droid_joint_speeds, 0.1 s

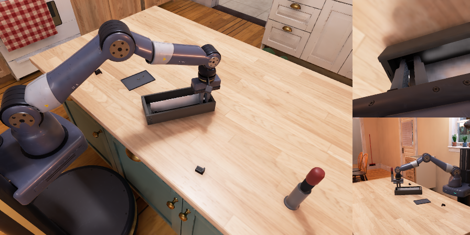R joints 38 68 39 0 74 94, 563 -396 45, 0 0 -100, -75 67 0, 13. Torso joints 430. Base. Camera -132 -682 748, 58 35 -74, 53 -85 0

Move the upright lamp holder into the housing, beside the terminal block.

[-0.01, -0.02, 0.08, 0.00, -0.06, 0.01, 0.91, 0.000, 0.000, 0.000, 0.00]
